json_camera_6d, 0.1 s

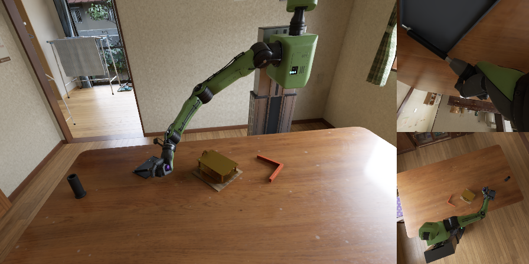R -195 184 904, -39 31 -87, 24 94 23, 0, tips 35 63 103, 20 37 69, 6 36 68, -9 32 63. Base. Camera 1440, -6 -86 -51
{"arm": {"position": [-0.195, 0.184, 0.904], "rotation": [-0.891, 0.117, 0.438, 0.237, 0.944, 0.228], "gripper": 0.000, "thumb": [0.035, 0.063, 0.103], "index": [0.020, 0.037, 0.069], "middle": [0.006, 0.036, 0.068], "ring": [-0.009, 0.032, 0.063]}, "base": [0.000, 0.000, 0.000]}

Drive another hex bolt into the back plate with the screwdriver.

{"arm": {"position": [-0.195, 0.183, 0.905], "rotation": [-0.897, 0.118, 0.426, 0.234, 0.944, 0.232], "gripper": 0.000, "thumb": [0.034, 0.066, 0.102], "index": [0.021, 0.047, 0.057], "middle": [0.006, 0.047, 0.059], "ring": [-0.010, 0.043, 0.051]}, "base": [0.000, 0.000, 0.000]}
